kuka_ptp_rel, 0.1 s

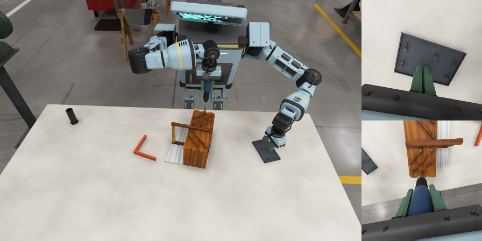R joints 126 17 -80 115 107 -96 100, 345 -17 1089, 0 0 -100, 0 -100 0, 34. L joints 78 59 -74 101 70 -79 -27, 464 346 793, 0 0 -100, -93 -37 0, 2. Torso joints 440. Base. Camera 1283 -98 1823, -70 -4 -71, -5 100 0

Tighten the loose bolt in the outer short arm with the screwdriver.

R: GRIP(0.6)
L: GRIP(0.0)
